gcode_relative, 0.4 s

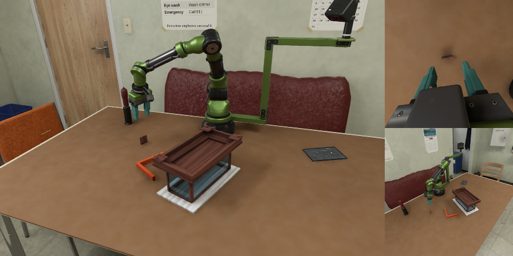R 223 -302 151, -14 -17 -98, -92 38 6, 54. Camera 1206 332 625, -84 -33 -43, -35 94 -3

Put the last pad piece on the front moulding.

G91 G1 X1.1 Y4.8 Z-15.8 A-15.7 B4.9 C-0.2 S53.6
